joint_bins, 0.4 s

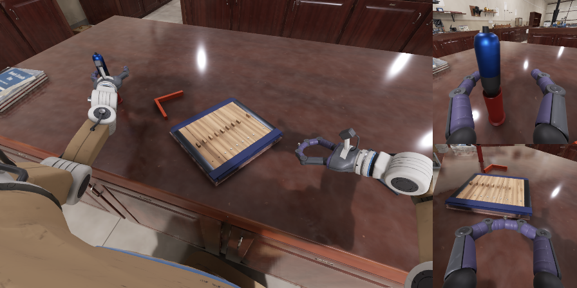R joints 45 -4 10 55 -83 -34 96, 520 -5 100, 24 88 -41, 96 -27 0, 0, tips 0 -6 130, 0 4 130. L joints 17 31 14 72 18 -21 112, 518 734 140, 69 72 -11, 72 -69 0, 93, tips 0 57 149, 0 -52 150. Torso joints 434. Base. Head 28 50. Camera 96 38 538, 56 30 -77, 47 -88 0

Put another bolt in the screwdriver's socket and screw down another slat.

128 128 128 128 128 128 128 0 128 128 128 128 128 128 128 128 128 128 128 129 128 244 128 140 126 128 109 124 128 128 128 128 128 128
